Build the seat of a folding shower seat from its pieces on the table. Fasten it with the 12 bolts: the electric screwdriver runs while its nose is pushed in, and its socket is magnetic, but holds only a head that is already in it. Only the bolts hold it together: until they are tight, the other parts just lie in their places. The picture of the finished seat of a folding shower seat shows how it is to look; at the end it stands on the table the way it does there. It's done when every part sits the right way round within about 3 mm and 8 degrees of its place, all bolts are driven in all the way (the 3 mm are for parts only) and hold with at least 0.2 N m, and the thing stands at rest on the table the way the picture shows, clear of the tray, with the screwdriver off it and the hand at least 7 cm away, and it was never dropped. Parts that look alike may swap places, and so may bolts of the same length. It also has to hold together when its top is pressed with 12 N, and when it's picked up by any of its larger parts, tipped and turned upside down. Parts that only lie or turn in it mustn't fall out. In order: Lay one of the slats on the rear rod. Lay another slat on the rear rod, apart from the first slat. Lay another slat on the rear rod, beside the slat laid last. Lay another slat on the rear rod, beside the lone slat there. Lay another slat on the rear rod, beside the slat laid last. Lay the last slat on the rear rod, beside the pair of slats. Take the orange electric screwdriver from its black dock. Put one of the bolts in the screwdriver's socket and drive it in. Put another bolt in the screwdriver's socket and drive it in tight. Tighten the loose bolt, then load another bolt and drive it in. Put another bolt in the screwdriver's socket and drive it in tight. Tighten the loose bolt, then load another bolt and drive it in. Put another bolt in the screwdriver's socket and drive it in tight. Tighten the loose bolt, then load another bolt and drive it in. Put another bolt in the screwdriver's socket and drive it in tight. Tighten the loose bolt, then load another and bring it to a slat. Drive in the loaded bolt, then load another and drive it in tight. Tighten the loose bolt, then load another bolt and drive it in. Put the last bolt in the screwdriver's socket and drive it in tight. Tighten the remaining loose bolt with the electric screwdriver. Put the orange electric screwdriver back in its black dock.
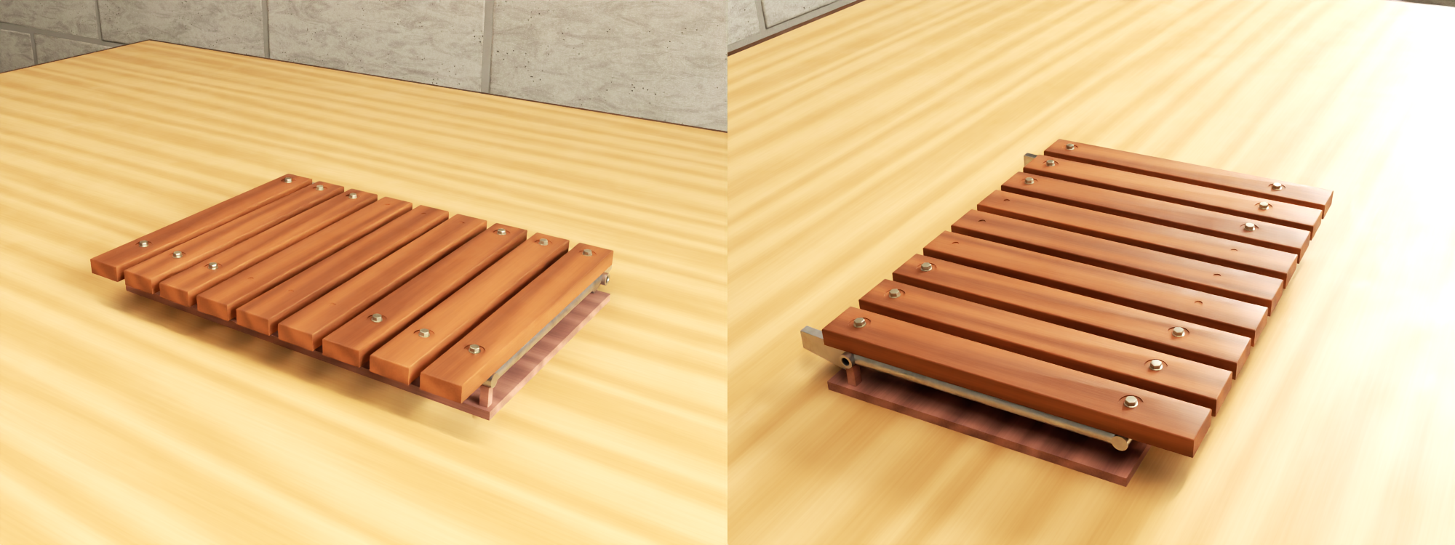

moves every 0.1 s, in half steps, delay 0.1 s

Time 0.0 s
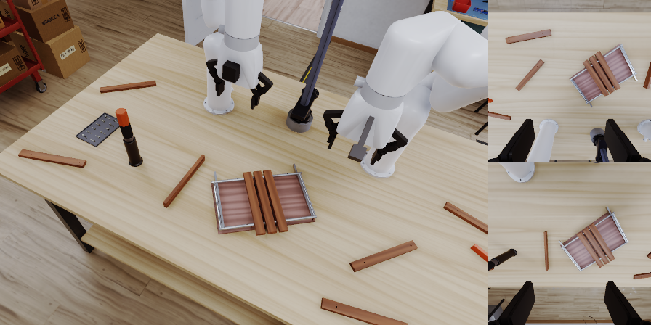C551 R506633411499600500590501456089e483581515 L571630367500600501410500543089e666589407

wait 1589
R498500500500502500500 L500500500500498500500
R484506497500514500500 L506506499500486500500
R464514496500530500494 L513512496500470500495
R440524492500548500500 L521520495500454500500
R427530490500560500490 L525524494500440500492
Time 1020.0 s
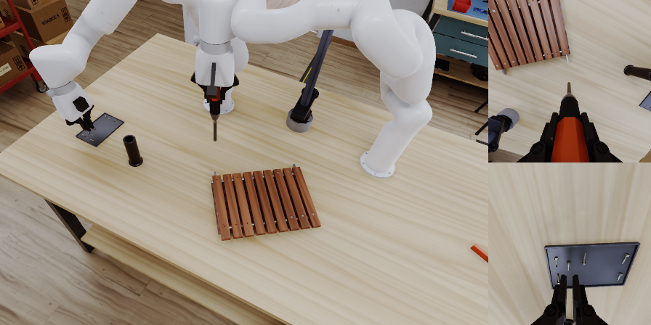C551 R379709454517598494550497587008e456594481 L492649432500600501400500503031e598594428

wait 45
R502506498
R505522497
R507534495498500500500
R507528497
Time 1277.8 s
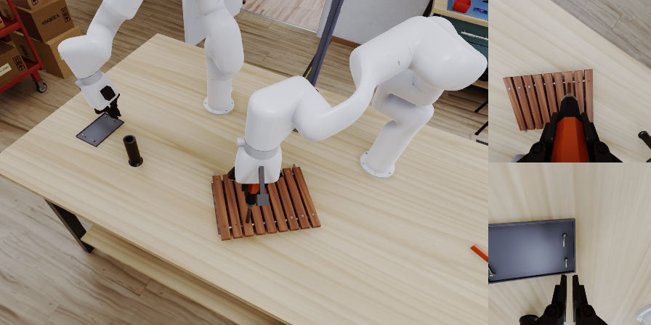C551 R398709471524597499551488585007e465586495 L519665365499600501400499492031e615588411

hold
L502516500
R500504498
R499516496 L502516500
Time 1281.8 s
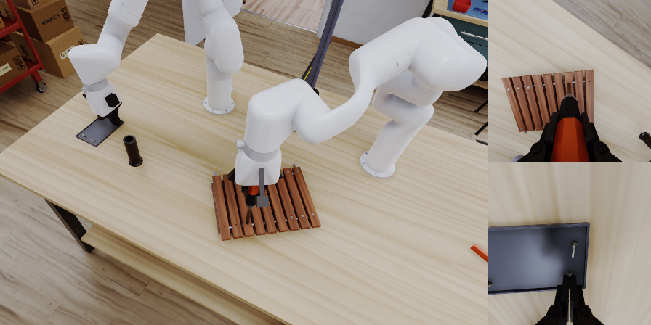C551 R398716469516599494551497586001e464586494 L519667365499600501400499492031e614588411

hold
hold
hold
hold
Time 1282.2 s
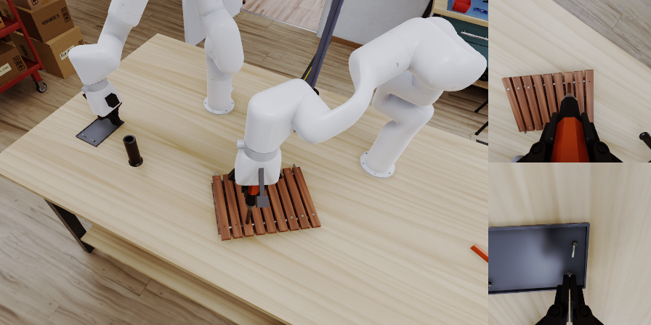C551 R398716469516599494551497586001e464586494 L519667365499600501400499492031e614589411

hold
hold
hold
hold
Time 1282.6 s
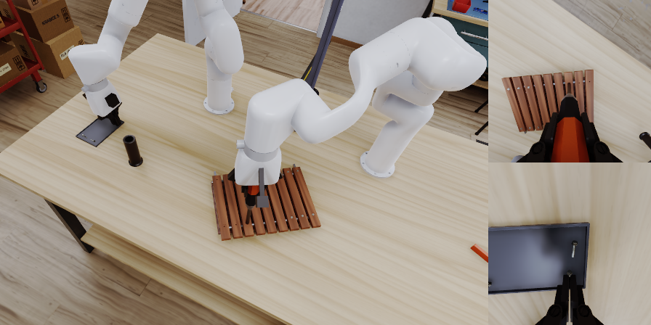C551 R398716469516599494551497586001e464586494 L519667365499600501400499492031e614589411

hold
hold
hold
L504500501
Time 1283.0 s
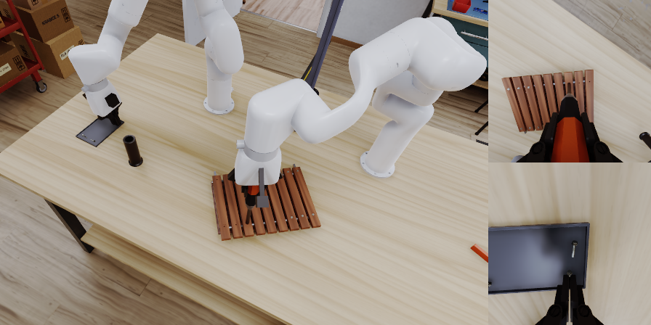C551 R398716469516599494551497586001e464586494 L519667365499600501400499492031e614589411

L504484503
L501474506
L497466516
L491466541502504498500
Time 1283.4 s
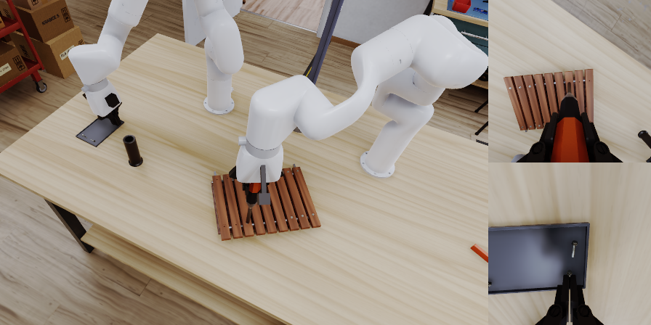C551 R398716469516599494551497586001e464586494 L519662366499600501400499492031e615588412

L489478569500506500500
L485480593500508500500
L483474601500508500500
L483478605500508500500
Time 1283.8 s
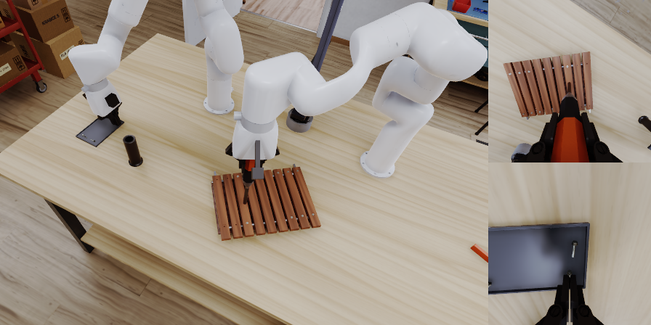C551 R398716469516599494551497586001e464586494 L517659381499600502400499496031e617586416

L481480606500510500500
L484484595500508500500
L488486575500506500500
L492500549
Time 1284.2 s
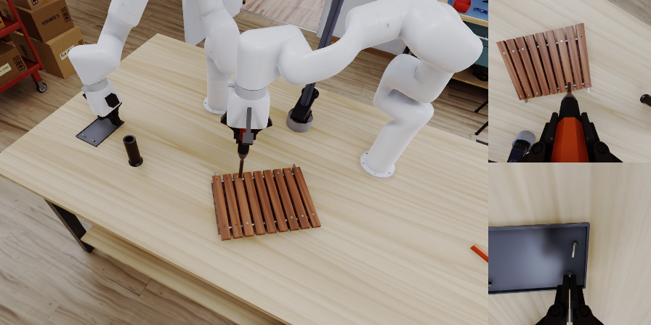C551 R398716469516599494551497586001e464586494 L513655403499600501400499502031e618584422

L493512527
L497512506
L500506502
hold
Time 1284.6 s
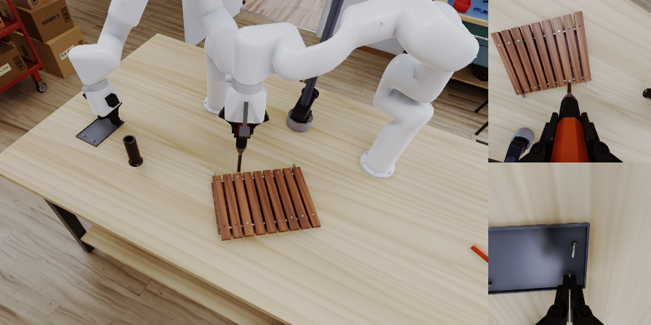C551 R398716469516599494551497586001e464586494 L512657407499600502400499503031e617584423

hold
hold
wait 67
L500500500
L500504500
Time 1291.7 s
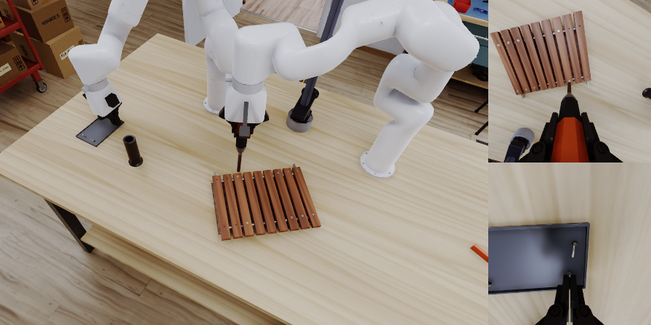C551 R398716469516599494551497586001e464586494 L512657407499600502400499503031e617584423

L500508500
L500508500
L500506500
L500508500
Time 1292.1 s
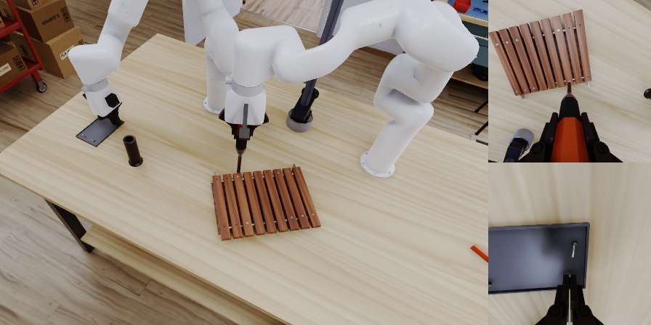C551 R398716469516599494551497586001e464586494 L512659407500600502400499503031e617584423

L500508500
L500508500
L500508500
L500508500
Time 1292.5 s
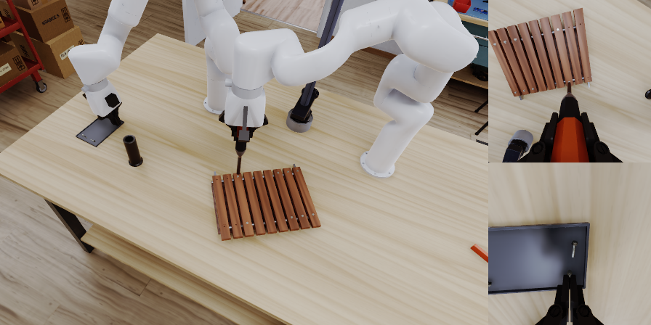C551 R398716469516599494551497586001e464586494 L512661407500600502400500503031e617585422

L500508500
L498506500
L500508500
L500508500
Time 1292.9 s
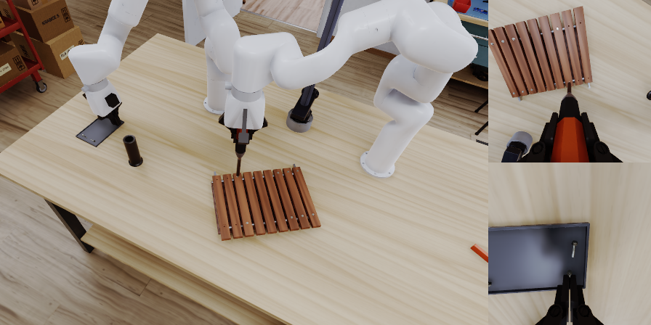C551 R398716469516599494551497586001e464586494 L512663407500600502400500503031e616585422

L500506500
hold
hold
hold
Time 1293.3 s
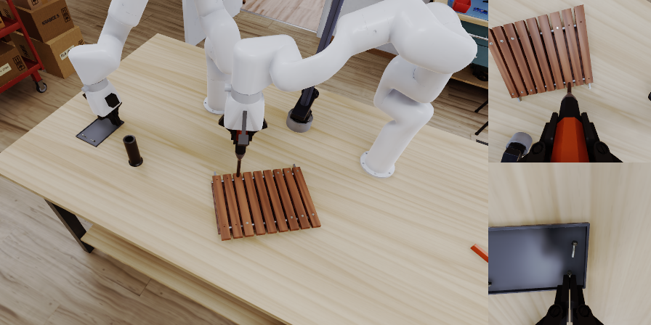C551 R398716469516599494551497586001e464586494 L512664407500600502400500503031e616585422

hold
hold
hold
L500500500
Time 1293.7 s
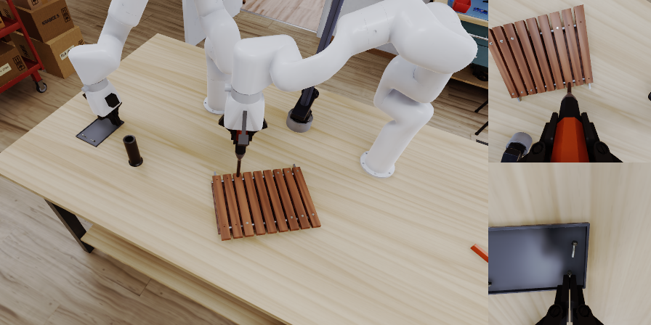C551 R398716469516599494551497586001e464586494 L512664407500600502400500503031e616585422

L500504500
L500508500
L500510500
L500510500
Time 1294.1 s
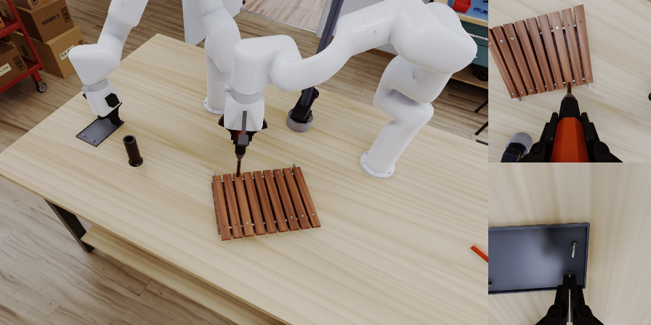C551 R398716469516599494551497586001e464586494 L512665407500600502400500503031e616585422

L502512500
hold
L502510500
L500508500
